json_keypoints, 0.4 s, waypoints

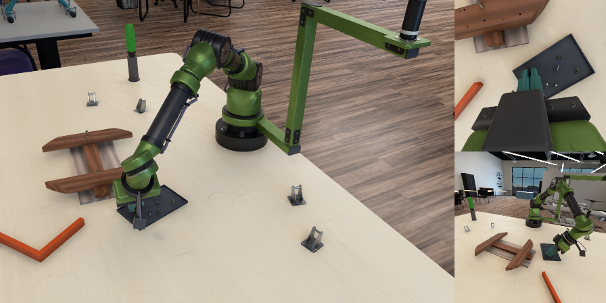R 416 202 26, -4 -52 -85, -100 8 0, 6. Camera 602 977 674, -42 -74 -54, -88 47 3
{"arm": {"points": [420.9, 264.6, 128.1, 429.2, 200.6, 26.1, 403.2, 202.7, 26.0]}}

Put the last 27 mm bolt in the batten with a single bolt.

{"arm": {"points": [413.5, 251.6, 139.0, 403.9, 188.3, 37.0, 384.7, 194.5, 37.0]}}
